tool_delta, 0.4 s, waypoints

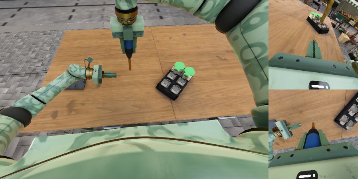R -24 278 341, 0 100 1, 100 0 9, 36. L -122 455 332, 95 28 12, 17 -18 -97, 3. Base. Camera 561, 0 89 45, 100 0 0

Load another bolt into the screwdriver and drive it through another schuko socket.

R508455506500500500490 L517505539495519521497 B500501500
